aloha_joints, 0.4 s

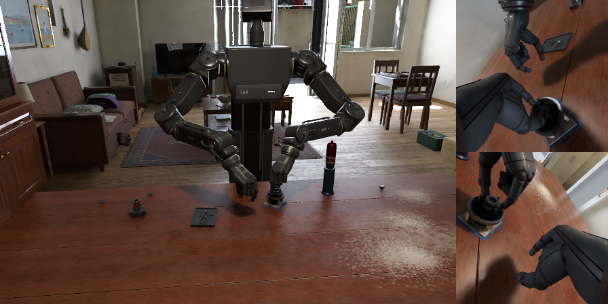R joints 44 36 -60 88 60 -50 -10, 549 -110 63, 0 0 -100, 64 76 0, 20, tips 13 17 104, 12 62 105, 6 36 62, -9 34 56, -18 33 50. L joints 46 30 -72 99 37 -53 26, 495 2 69, 1 -6 -100, -73 68 -4, 10, tips 13 -23 104, 13 -55 105, 5 -36 59, -8 -34 52, -18 -34 47. Torso joints 749. Base. Camera 1563 -251 582, -94 8 -33, 8 100 -1
[0.801, 0.515, -1.252, 1.734, 0.653, -0.919, 0.453, 0.12, 0.013, -0.023, 0.104, 0.013, -0.055, 0.105, 0.005, -0.036, 0.059, -0.008, -0.034, 0.052, -0.018, -0.034, 0.047, 0.771, 0.631, -1.050, 1.529, 1.054, -0.880, -0.168, 0.25, 0.013, 0.017, 0.104, 0.012, 0.062, 0.105, 0.006, 0.036, 0.062, -0.009, 0.034, 0.056, -0.018, 0.033, 0.050, 0.749, 0.000, 0.000, 0.000]

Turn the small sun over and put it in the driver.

[0.794, 0.515, -1.254, 1.729, 0.647, -0.910, 0.452, 0.00, 0.013, -0.026, 0.104, 0.013, -0.052, 0.104, 0.005, -0.037, 0.059, -0.008, -0.035, 0.052, -0.018, -0.034, 0.047, 0.771, 0.631, -1.050, 1.529, 1.054, -0.880, -0.168, 0.25, 0.012, 0.017, 0.104, 0.012, 0.062, 0.105, 0.006, 0.037, 0.062, -0.009, 0.033, 0.056, -0.018, 0.033, 0.050, 0.749, 0.000, 0.000, 0.000]
